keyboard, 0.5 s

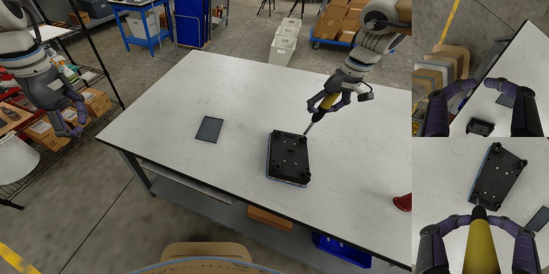R 371 371 411, -4 100 3, -99 -4 -10, 22, tips 0 -21 129, 0 18 131. L -290 290 269, 0 100 1, -19 -1 98, 11, tips 0 14 130, 0 -14 131. Base. Head 0 50. Camera 567, 0 77 64, 100 0 0

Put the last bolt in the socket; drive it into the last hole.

R> d8 f14 x15
